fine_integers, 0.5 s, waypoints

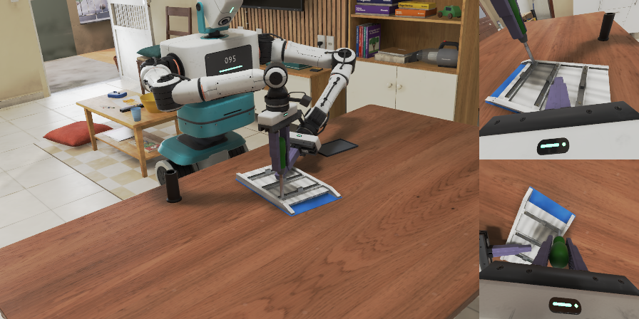R 554 -165 128, 0 1 -100, 22 -98 -1, 35. L 449 -74 29, 19 -87 -46, -98 -21 -1, 0. Base. Camera 1553 -1097 722, -73 57 -39, 64 76 -7
55416,-16547,12760,-31159,-3392,-34,3461,44920,-7433,2940,17454,-14122,10646,0,0,0,0

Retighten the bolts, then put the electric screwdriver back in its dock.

55393,-16523,11964,-31237,-3367,-91,0,44898,-7378,2551,17526,-14155,10538,0,-4,-3,-2
